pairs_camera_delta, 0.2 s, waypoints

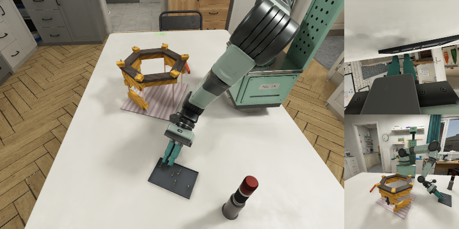R -13 159 614, -42 89 -17, 87 35 -35, 12. Camera 584, -1 -70 -72

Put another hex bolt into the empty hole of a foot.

position x=+0 y=+7 z=+4
